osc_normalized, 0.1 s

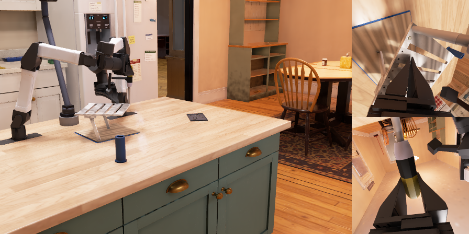R 328 156 284, -14 98 -13, -99 -13 4, 27. L 292 100 150, 50 -16 -85, 74 -42 52, 3. Camera 1772 -1031 548, -67 70 -25, 72 69 0

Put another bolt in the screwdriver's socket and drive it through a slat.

[0.001, -0.001, 0.004, 0.000, 0.000, 0.000, 0.53, 0.000, 0.000, 0.000, 0.000, 0.000, 0.000, 0.92]
